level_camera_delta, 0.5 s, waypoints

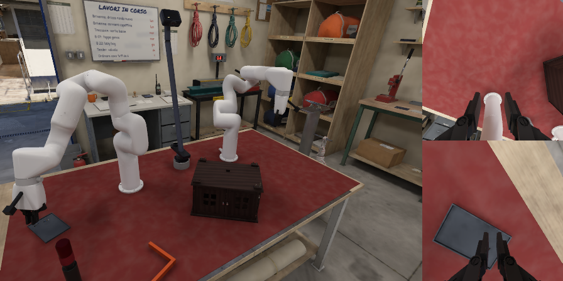R -678 695 688, -3 98 -22, -100 -2 1, 13. L 408 432 1243, 0 100 0, -44 0 -90, 40. Camera 762, 2 42 91, 100 -5 0

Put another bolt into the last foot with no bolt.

R487521509497505503500 L500500500
